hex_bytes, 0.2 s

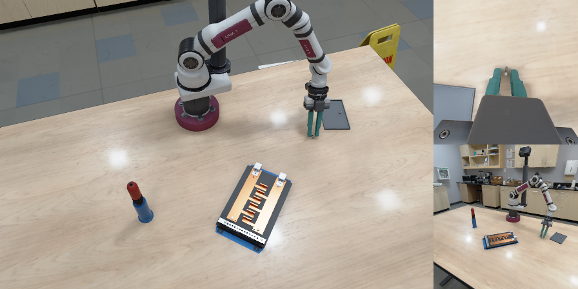R 331 954 737, 2 89 -45, -100 0 -3, 15. Camera 972, -2 81 59, 100 2 0

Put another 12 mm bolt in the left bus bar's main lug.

7EB803824800800800CF4
